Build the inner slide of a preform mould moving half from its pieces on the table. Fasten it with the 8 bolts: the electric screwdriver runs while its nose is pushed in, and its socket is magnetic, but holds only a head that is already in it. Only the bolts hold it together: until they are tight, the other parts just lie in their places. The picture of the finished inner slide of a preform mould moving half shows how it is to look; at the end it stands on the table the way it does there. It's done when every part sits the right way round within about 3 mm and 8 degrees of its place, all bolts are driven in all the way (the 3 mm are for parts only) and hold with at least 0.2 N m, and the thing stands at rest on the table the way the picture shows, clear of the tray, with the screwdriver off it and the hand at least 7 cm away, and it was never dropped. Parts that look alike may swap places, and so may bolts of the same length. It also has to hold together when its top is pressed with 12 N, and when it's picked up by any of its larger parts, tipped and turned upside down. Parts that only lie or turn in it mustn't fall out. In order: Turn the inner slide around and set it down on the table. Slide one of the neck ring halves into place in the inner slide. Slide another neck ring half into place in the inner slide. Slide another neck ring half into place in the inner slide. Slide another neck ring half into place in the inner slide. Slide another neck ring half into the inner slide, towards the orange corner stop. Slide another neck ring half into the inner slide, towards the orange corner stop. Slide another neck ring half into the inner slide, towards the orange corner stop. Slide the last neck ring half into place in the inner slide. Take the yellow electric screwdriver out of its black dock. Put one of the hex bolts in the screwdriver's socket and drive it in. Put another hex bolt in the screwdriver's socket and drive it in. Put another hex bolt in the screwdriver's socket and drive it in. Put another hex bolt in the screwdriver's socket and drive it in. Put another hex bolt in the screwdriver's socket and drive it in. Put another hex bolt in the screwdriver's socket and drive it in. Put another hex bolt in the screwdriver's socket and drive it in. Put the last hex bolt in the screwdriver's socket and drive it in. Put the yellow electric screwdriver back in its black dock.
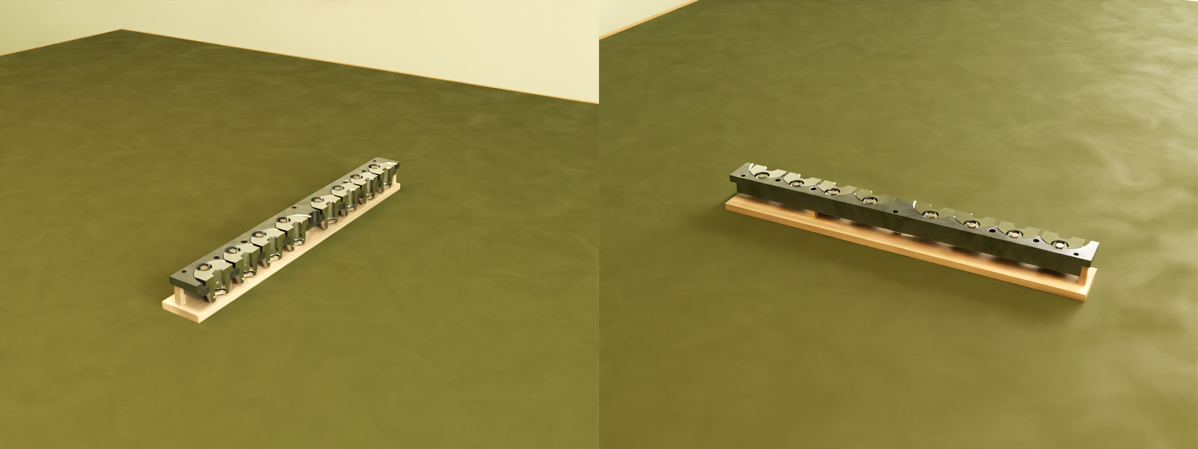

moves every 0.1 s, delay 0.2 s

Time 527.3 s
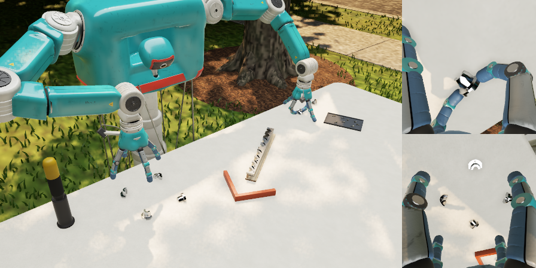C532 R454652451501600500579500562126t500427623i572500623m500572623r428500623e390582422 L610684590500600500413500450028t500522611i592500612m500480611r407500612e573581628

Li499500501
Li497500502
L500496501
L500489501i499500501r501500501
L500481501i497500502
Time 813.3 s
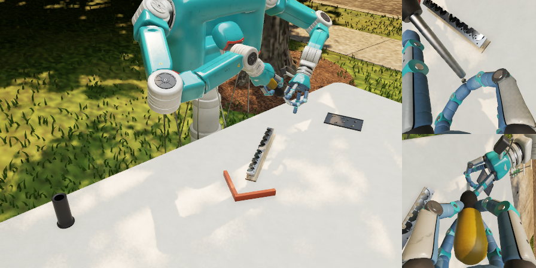C532 R564626534558567546578469446026t500481623i520500623m500520623r480500623e476601466 L590656554462574444417500556000t500505611i584500618m500494611r422500621e634602650

Rt499524486i470501481m495465476r534501477 L497498500t500487488i502500498m500520481r499500500
Rt499524486i470501481m495465476r534501477 L498497500t500486487r502500501
Rt499524486i470501480m495465475r534501477 L499496500i499500500
Rt499524486i470501480m495465475r534501477 Lr502500501
Rt499524486i470501480m495465475r534501477 L498498501i502500499m500521480r502500501
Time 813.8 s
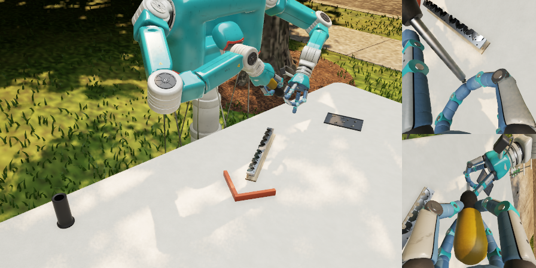C532 R564626534558567546578469446026t500481623i520500623m500520623r480500623e476601466 L589656554462574444417500556000t500505611i583500619m500494611r422500621e634603650

Rt499524486i470501481m495465476r534501477 L497498501
Rt499524486i470501481m495465476r534501477 L497498501
Rt499524486i470501481m495465476r534501477 L498498502
R500498501499499499500t499524486i470501480m495465475r534501477 L498498501r501500500
R500498501497497498500t499524486i470501481m495465476r534501477
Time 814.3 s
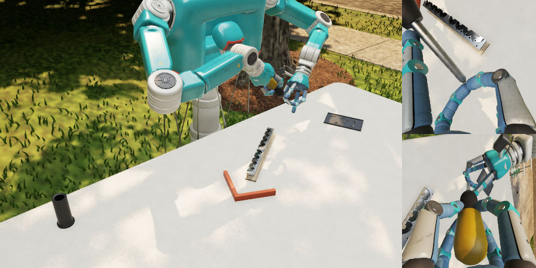C532 R564626534558567547578469446026t500481623i520500623m500520623r480500623e476601466 L588656554462574445417500556000t500505611i584500618m500494611r424500622e633603650

R500498501496495497500t499524486i470501481m495465476r534501477
R500498501496495496500t499524486i470501480m495465475r534501477 L499497500
R499498501496495496500t499524486i470501480m495465475r534501477
R499498501496495496500t499524486i470501480m495465475r534501477
R500498501496495496500t499524486i470501481m495465476r534501477
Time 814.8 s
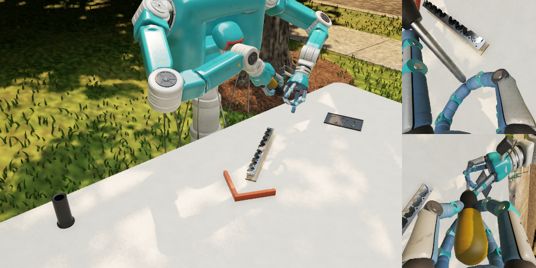C532 R564626534558567547580461455026t500481623i520500623m500520623r480500623e476599465 L588656554462574445417500556000t500505611i585500618m500494611r425500622e633603650

R500498500496495496500t499524486i470501481m495465476r533501478
R500499500496495497500t499524486i470501481m495465476r533501478
R500499501496495497500t499524486i470501481m495465476r534501477
R500498501496495496500t499524486i470501481m495465476r534501477
R500498501496496496500t499524486i470501481m495465476r534501477
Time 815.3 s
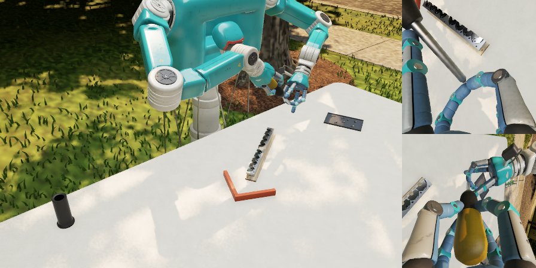C532 R564626534558567547582453466026t500481623i520500623m500520623r480500623e476597465 L588656554462574445417500556000t500505611i585500618m500494611r425500622e633603650

R500498501496496496500t499524486i470501481m495465475r534501477
R500499501496495497500t499524486i470501481m495465475r534501477
R500499501497496497500t499524486i470501481m495465475r534501477
Rt499524486i470501481m495465476r534501477
Rt499524486i470501481m495465476r534501477
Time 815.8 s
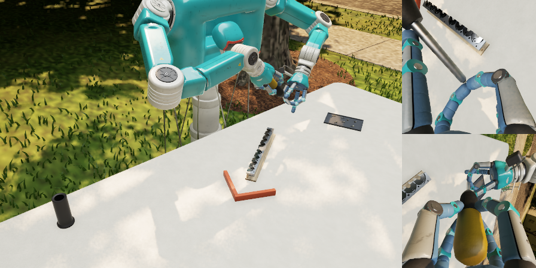C532 R564626533558566547581446476026t500481623i520500623m500520623r480500623e476596464 L588656554462574445417500556000t500505611i585500618m500494611r425500622e633603650

R500498501500500500500t499524486i470501481m495465476r534501477 Lm500520481
Rt499524486i470501481m495465476r534501477
Rt499524486i470501481m495465475r534501477
Rt499524486i471501481m495465476r534501477
Rt499524486i471501481m495465476r534501477 Lt500486486
Rt499524486i471501481m495465476r534501477
Rt499524486i471501481m495465475r534501477
Rt499524486i471501481m495465475r534501477
Rt499524486i471501481m495465476r534501477
R500498502499499499500t499524486i471501481m495465476r534501477
R500498502497497498500t499524486i471501481m495465476r534501477
R500498501496495497500t499524486i471501481m494465475r534501477
R500498501496495496500t499524486i471501481m494465475r534501477
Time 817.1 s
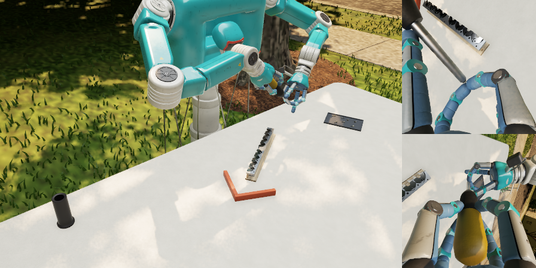C532 R564626534558567547581445478026t500481623i520500622m500520623r480500623e477596464 L588656554462574445417500556000t500505611i585500618m500494611r425500622e633603650

R499498501496495496500t499524486i471501481m494465476r534501477
R499498501496495497500t499524486i471501481m494465476r534501477
R500498501496495497500t499524486i471501481m494465475r534501477 L499498500
R500498501496495496500t499524486i471501481m494465475r534501477
R500498501496495496500t499524486i471501481m494465476r534501477
